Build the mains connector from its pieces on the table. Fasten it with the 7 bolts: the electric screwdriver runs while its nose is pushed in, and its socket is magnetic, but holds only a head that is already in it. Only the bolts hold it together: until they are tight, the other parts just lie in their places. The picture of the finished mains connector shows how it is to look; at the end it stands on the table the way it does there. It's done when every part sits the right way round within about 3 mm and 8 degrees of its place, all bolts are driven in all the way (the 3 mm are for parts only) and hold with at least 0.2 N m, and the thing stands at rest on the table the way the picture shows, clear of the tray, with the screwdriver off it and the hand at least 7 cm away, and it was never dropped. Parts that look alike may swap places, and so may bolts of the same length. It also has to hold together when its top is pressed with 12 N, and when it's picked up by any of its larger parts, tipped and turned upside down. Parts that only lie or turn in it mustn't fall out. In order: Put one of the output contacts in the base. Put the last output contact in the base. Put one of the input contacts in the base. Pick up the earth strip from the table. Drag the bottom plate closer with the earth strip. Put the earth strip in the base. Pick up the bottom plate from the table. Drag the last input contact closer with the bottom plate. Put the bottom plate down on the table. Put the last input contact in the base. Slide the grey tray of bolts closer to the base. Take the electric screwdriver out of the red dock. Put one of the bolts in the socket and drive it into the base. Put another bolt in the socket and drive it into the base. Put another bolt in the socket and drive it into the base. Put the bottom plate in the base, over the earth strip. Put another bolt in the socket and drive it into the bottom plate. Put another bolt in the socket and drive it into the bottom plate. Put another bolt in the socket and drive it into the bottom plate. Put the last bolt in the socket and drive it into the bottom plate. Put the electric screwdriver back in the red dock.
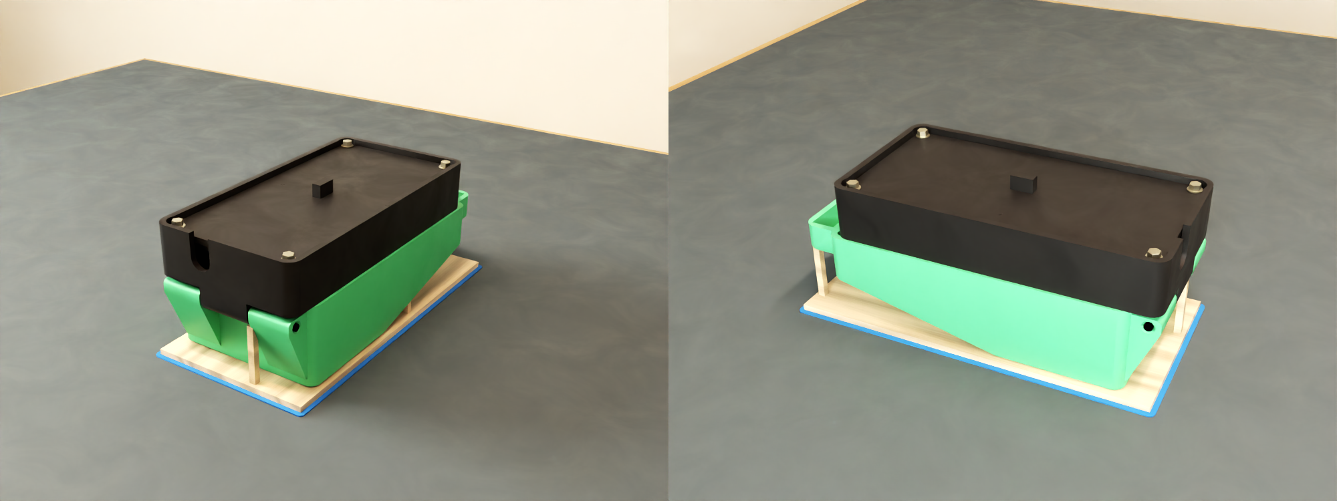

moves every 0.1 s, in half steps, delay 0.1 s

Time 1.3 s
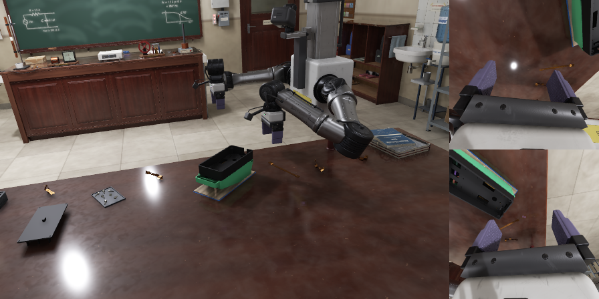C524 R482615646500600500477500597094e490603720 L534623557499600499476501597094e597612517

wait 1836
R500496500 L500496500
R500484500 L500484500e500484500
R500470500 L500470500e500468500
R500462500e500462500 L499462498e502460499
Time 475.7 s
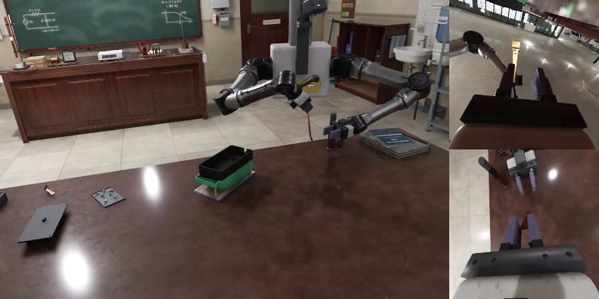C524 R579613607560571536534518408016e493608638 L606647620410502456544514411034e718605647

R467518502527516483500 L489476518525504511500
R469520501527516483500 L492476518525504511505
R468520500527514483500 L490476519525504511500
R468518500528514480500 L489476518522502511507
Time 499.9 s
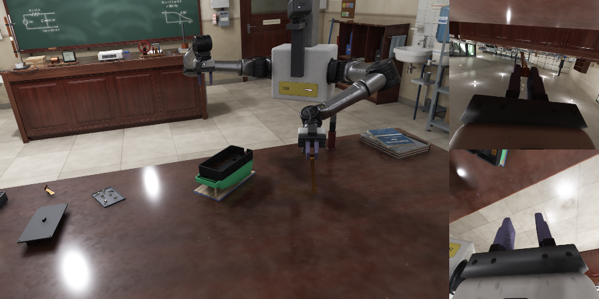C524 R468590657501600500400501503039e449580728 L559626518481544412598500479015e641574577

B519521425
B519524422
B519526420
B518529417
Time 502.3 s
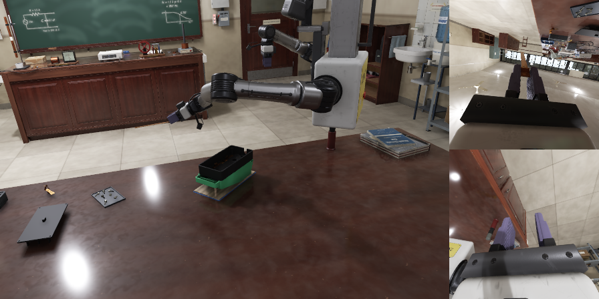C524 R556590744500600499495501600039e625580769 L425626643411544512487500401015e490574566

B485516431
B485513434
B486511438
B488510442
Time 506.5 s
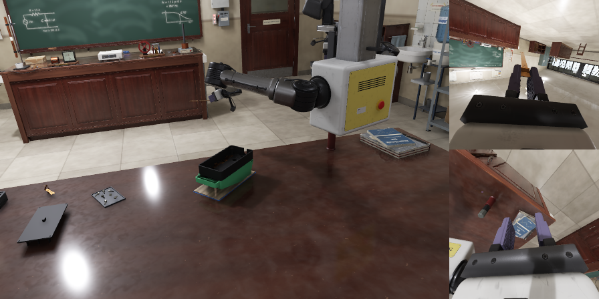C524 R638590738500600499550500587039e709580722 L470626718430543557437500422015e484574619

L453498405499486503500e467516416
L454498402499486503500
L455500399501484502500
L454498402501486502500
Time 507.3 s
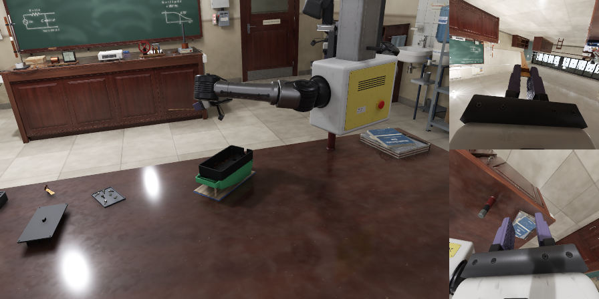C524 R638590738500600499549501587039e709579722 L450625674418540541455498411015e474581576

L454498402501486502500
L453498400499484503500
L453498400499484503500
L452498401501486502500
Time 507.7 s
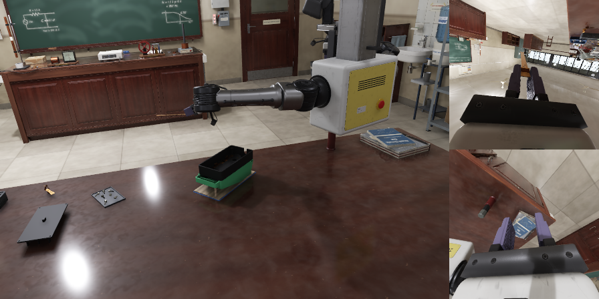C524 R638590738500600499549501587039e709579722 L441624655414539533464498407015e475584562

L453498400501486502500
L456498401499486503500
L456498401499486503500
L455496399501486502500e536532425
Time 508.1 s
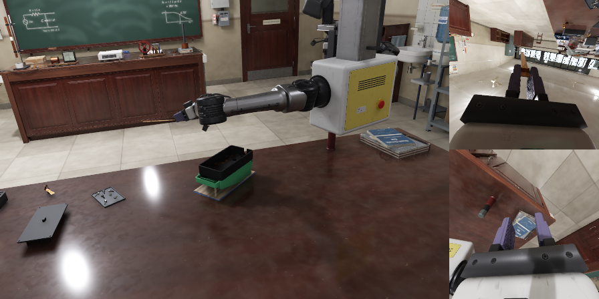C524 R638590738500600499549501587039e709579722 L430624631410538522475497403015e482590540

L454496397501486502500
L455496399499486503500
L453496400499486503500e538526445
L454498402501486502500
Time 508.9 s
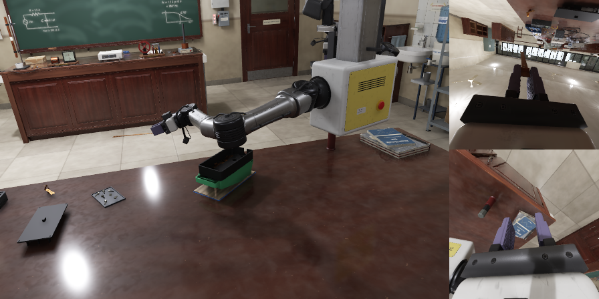C524 R638590738500600499549501587039e709580722 L412622591407535504495497400015e496600519

L456500401499486503500e527514474
L456496401499486503500
L456496401501486502500
L456496401501486502500e517508486
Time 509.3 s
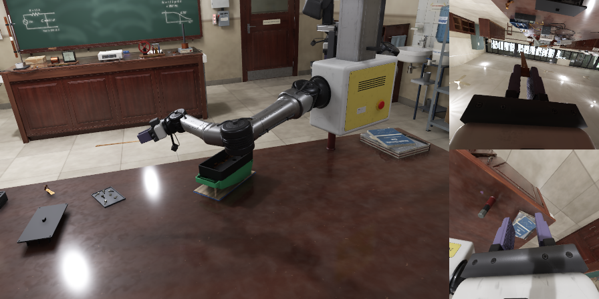C524 R638590738500600499549501587039e709580722 L402622570406534494505497400015e501603513

L456498401499486503500
L456498401500486504500
L455498399500486504500e503502496
L457496403501486502500
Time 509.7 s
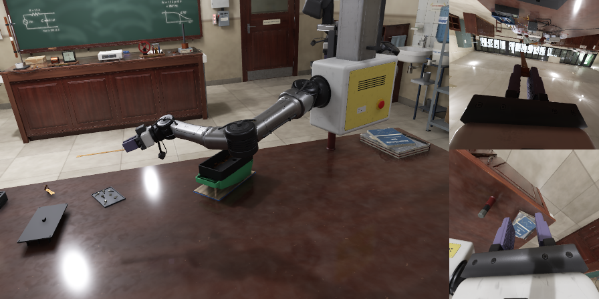C524 R638590738500600499549501587039e709580722 L391621546407532484516497401015e504603511

L461498410501486502500
L469496428499488503500e492498507
L479498450
L488498475500496500500
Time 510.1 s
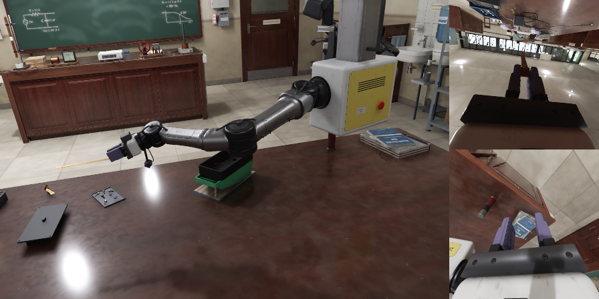C524 R638590738500600499550501587039e709580722 L384621528408531475525497403015e503603511

hold
hold
hold
hold
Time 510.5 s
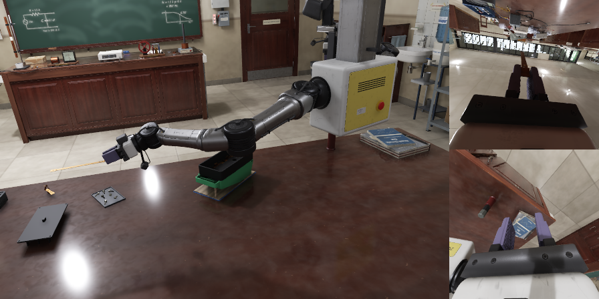C524 R638590738500600499550501587039e709580722 L383621526409532474526497404015e502603512

L500500500
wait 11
Le499480498
Le497466499
Le496466500
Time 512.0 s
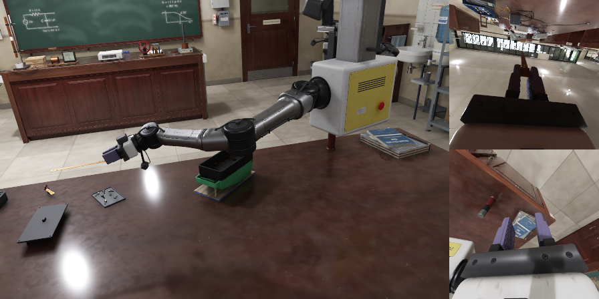C524 R638590738500600499549501587039e709580722 L383621526409531474526497404015e502599512

Le496468500
Le496470500
Le497470502
Le495472503
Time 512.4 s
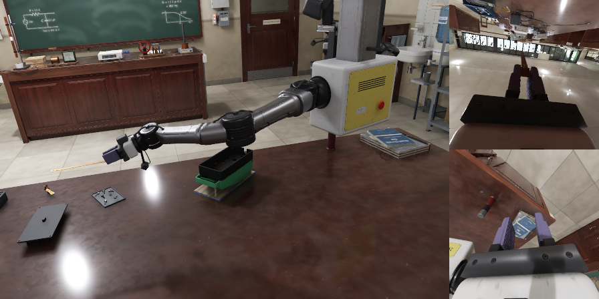C524 R638590738500600499550501587039e709580722 L383621526409532475526497403015e501594512

Le496470505
Re500502500 Le494472506
Le496474505
hold
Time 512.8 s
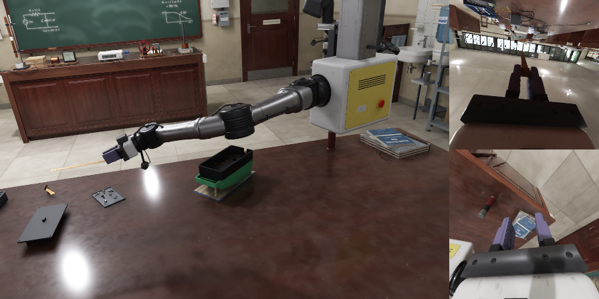C524 R638590738500600500549500587039e709579722 L383621526409532475526498403015e500588513

hold
hold
hold
hold
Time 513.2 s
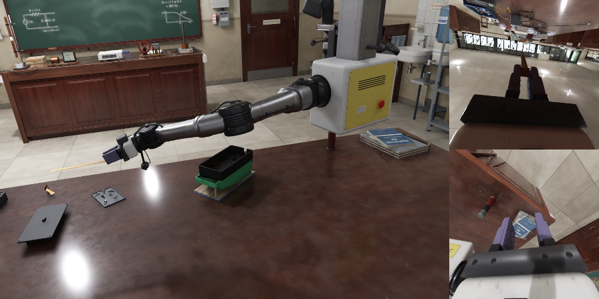C524 R638590738500600499549501587039e709579722 L383621526409532475526497403015e500586513

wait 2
R500504500 L500504500
R500512500 L500512500e500512500
R500524500e500524500 L500524500e500526500
R500534500e498536501 L500534500e500536500
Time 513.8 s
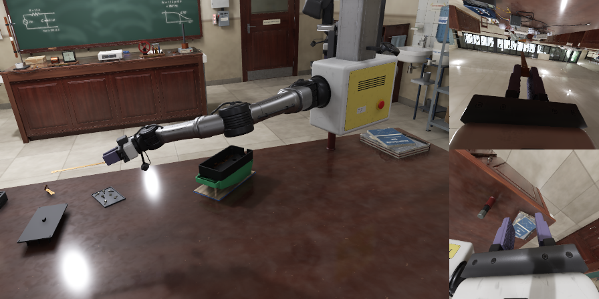C524 R638592738500600499549501587039e710580721 L383623526409532475526497403015e500587513

R500540500e498544501 L500542500e500544500
R500550500e500552500 L500550500e500552500
R500558500e500560500 L500558500e502560499
R500564500e500566500 L500564500e500566500
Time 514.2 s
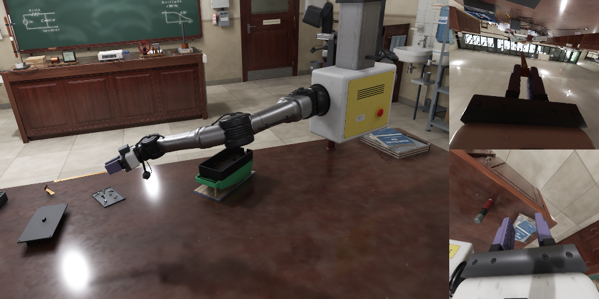C524 R638602738500600500550500587039e709589722 L383633526409532475526497403015e500596513

R500570500e499570498 L500568500e500570500
R500574500e499574498 L500572500e500574500
R500574500e499574498 L500574500e500576500
R500574500e498574497 L500574500e500576500
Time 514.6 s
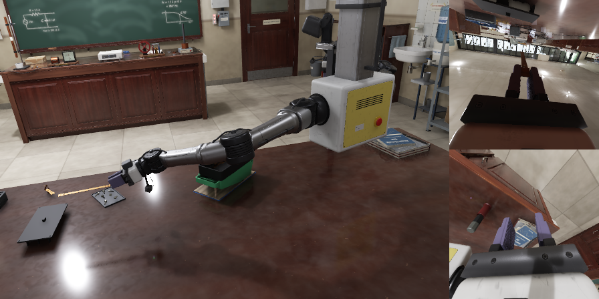C524 R638617738500600499549501587039e709604722 L383648526409532475526498403015e500611513

R500572500e498574497 L500574500e501572497
R499570498e498570497 L500570500e501570497
R500566500e498566497 L500564500e500566496
R500558500e498560497 L500558500e500558496
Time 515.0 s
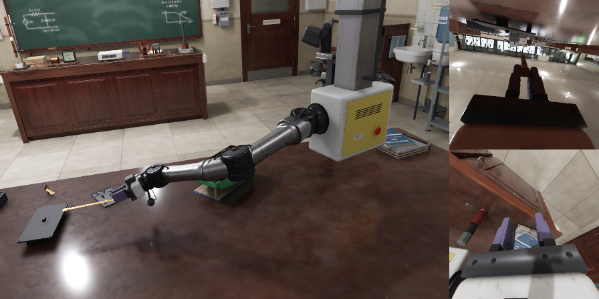C524 R638632738500600500550500587039e709619722 L383663526409532475526497403015e500627513

R500550500e498552497 L500552500e500550496
R500542500e498542497 L500542500e499542494
R500534500 L500532500e499534494
R500522500 L500522500
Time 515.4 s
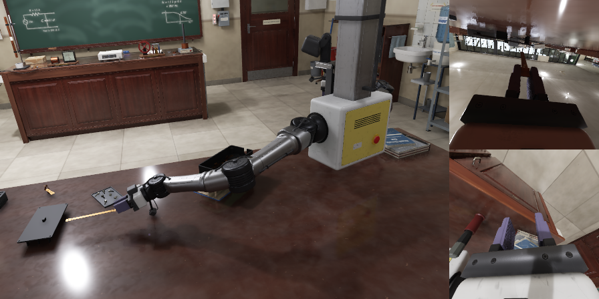C524 R638643738500600499550500587039e709633722 L383674526409532475526497403015e500640513

R498510501 L500512500e498512497
Re500498496
Le498504497
Re503494494
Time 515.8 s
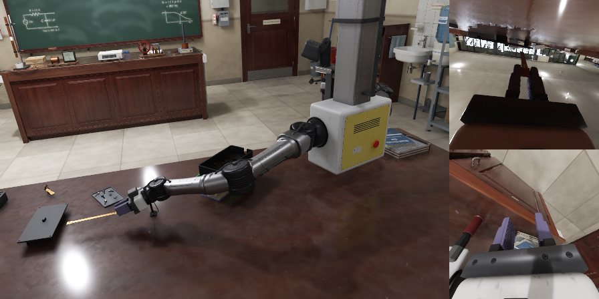C524 R638644738500600499550501587039e709635722 L383675526408531475526497403015e500640513

Le500510496
Re502494495
Le500512496
R500498500e503492498
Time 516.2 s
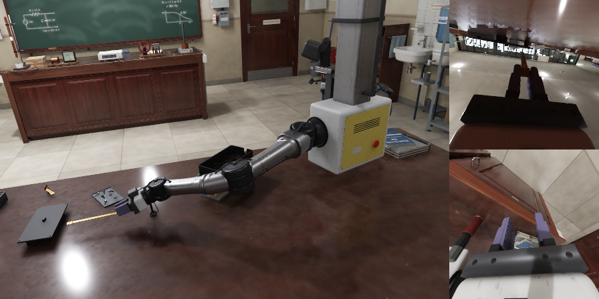C524 R638644738500600499550501587039e709635722 L383675526409532475526497403015e500640513

hold
hold
hold
hold
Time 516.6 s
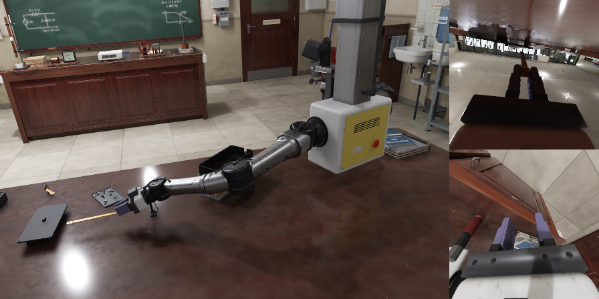C524 R638645738500600499550501587039e709634722 L383676526409532475526497403015e500640513

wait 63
L497502499
L496506497
L494514497
L488524495497498499500
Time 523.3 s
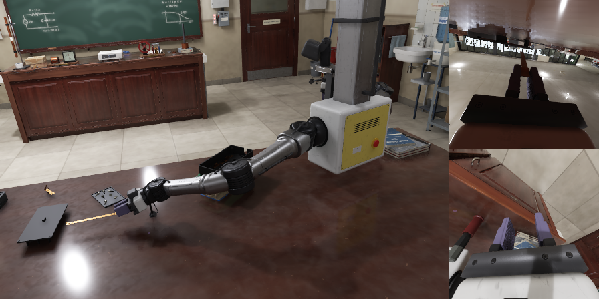C524 R638645738500600499550501587039e709634722 L382677526409532475526497403015e499640514

L481528495
L474520494
L470512492
L467506491
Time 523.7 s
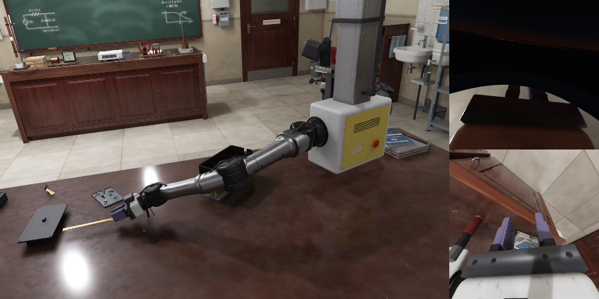C524 R638645738500600499550501587039e709634722 L377682524409532474526496404015e494640520

L466502489
L465500490
L465500490
L466500492
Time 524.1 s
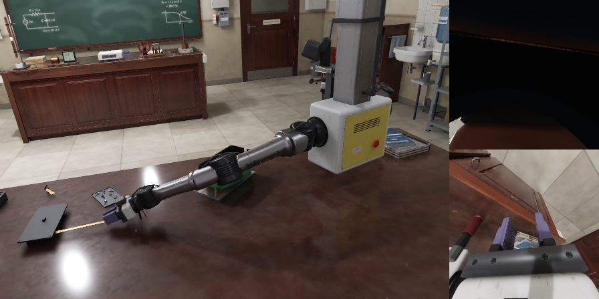C524 R638645738500600499550501587039e709634722 L369683522409532474526496404015e487638529

L467500491
L467498491
L470500492e470522569
L478500494499498498500
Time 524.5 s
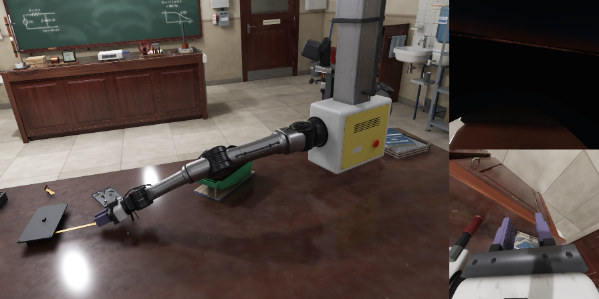C524 R638645738500600499550501587039e709634722 L363683520409533474526496404015e480639544

L487502498
L495498498500500500500
hold
hold
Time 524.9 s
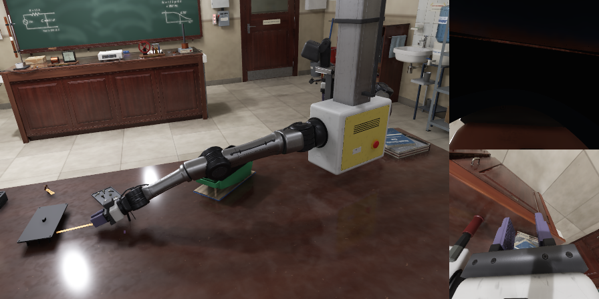C524 R638644738500600499550501587039e709634722 L361683520409533474526496404015e479642549

L500500500
hold
hold
hold
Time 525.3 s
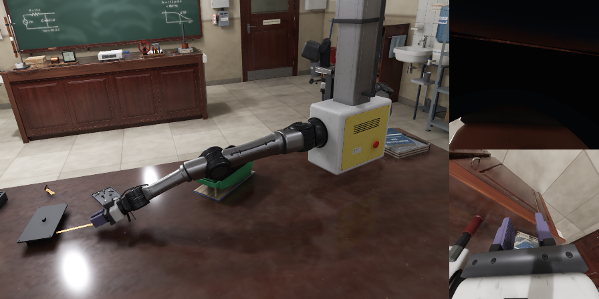C524 R638645738500600499550501587039e709634722 L361683520409533474526496404015e479642549

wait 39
L501500497
L502498495
L504498491503500501500
L506498490504498503500
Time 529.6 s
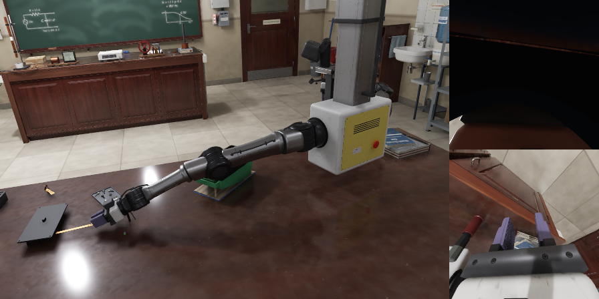C524 R638645738500600499550501587039e709634722 L361683519409533474526497404015e479642547

L508498493502494503500
L510498506501490502500
L513500515500488500500
L515500519500486500500
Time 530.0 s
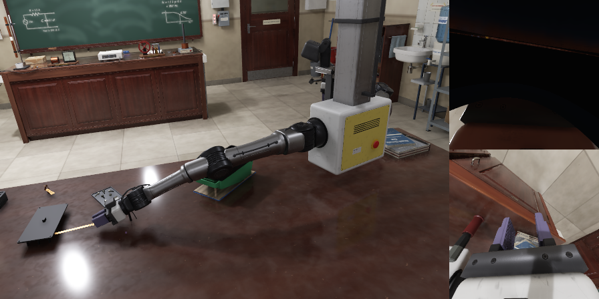C524 R638645738500600499550501587039e709634722 L363682520411532469532498405015e481639542

L517500522500484500500
L522500527500480500500
L526500529500476500500
L527500533500474500500
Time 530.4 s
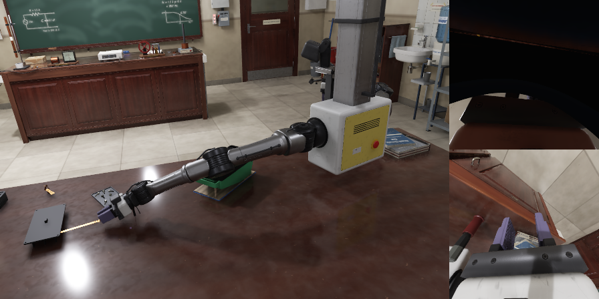C524 R638645738500600499550501587039e709634722 L367682525415532459543498410015e482638539

L531500531500472500500
L535500526500468500500
L540500521500468500500
L541500516500470500500
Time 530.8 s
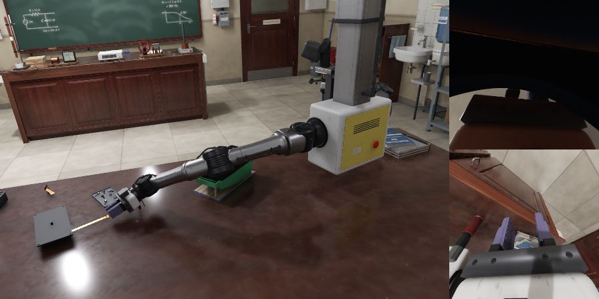C524 R638645738500600499550501587039e709634722 L374682531425531441561499421015e482637539

L543500508500474500500
L545500498500480500500
L539500492500486500500
L529502491500488500500
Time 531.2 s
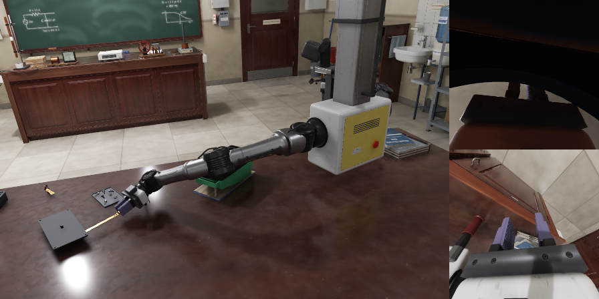C524 R638645738500600499549501587039e709634722 L384681532436531430574499433015e484637536

L518500495
hold
L502500499
hold
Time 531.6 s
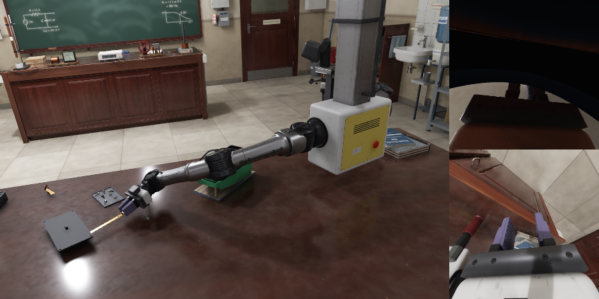C524 R638645738500600499550501587039e709634722 L386681531438531428576500435015e484637535

L502500499500498500500
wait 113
L503502498
L507502496
L516502491499496498500
L525500488
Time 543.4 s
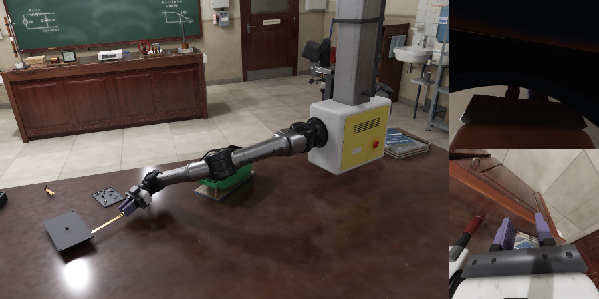C524 R638645738500600499550501587039e709634722 L387682531438531428576500435015e485637533

L533500481500494500500
L540502478500492500500
L545504475500494500500
L546502476500494500500
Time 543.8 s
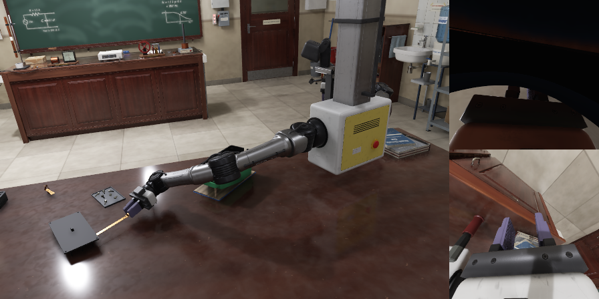C524 R638645738500600499550501587039e709634722 L394682527441531426578499438015e490639525

L548502475500494500500e530500460
L547502474
L545502475
L545502477500496500500
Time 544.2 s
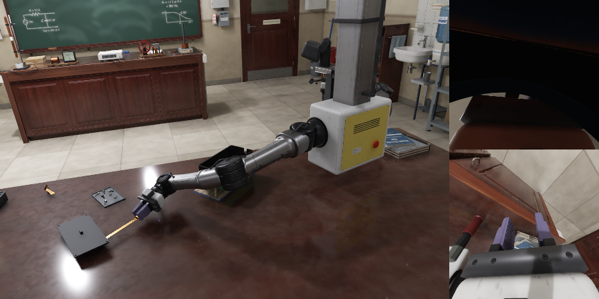C524 R638645738500600499550501587039e709634722 L403682523442531425579500439016e495639519

L547502474
L546500476
L546500476
L546500476500496500500e539506467
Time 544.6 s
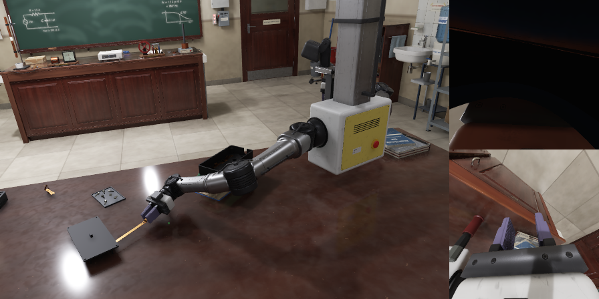C524 R638645738500600499549501587039e709634722 L412682518443531424580500440015e503640511

L546500476
L547502478
L547502478
L546500476
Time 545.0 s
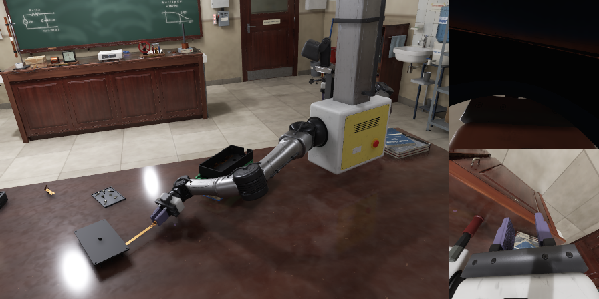C524 R638645738500600499550501587039e709634722 L422682514443531424580500440015e511640504

L546500476500494500500
L546500476e539502476
L546500476
L547502478499496498500
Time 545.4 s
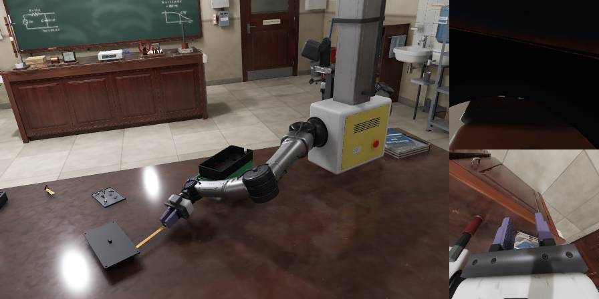C524 R638645738500600499550501587039e709634722 L432682509444531423581501441015e519640498

L549502477
L549500477e541500479
L549500477500494500500
L547500478
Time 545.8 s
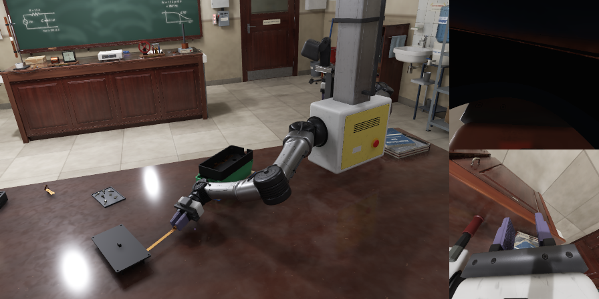C524 R638645738500600499550501587039e710634722 L442682504445531423581500442016e528639494

L546498479
L546500479500498500500
L545500477e544496485
L546502479500496500500e541490486
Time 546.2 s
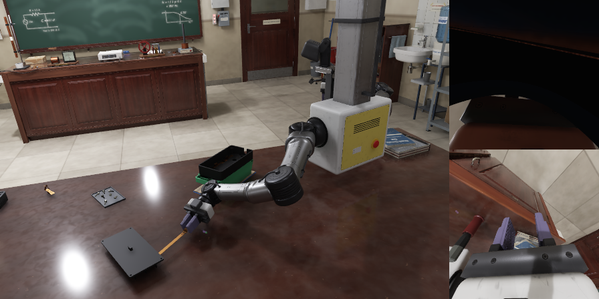C524 R638645738500600499550501587039e709634722 L453682499446531422583500444015e539637489

L540502482e529476491
Re502498499 L529500486e515468494
L515502489e500474500
Re497508502 L497500495
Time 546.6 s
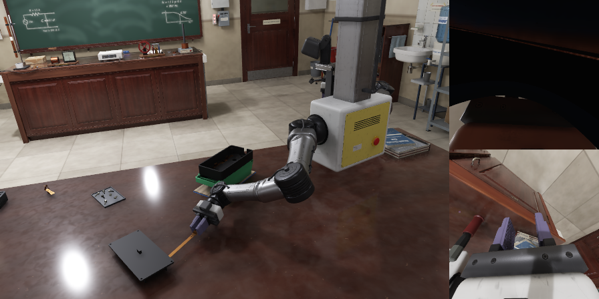C524 R638645738500600499549501587039e710633722 L460683496447531421583500444015e543632488

L491498500e481480506
Re497508502 L491502505e477474508
L497496506
L504502511
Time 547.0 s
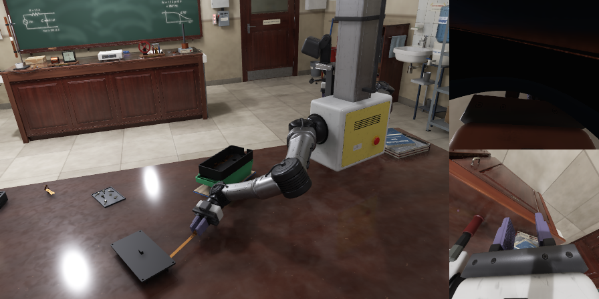C524 R638644738500600500550500587039e710632722 L459682496448531421583500445015e540628489

L514496522
L525500536
L528498546e489492504
Re500500500 L529498548e478480510
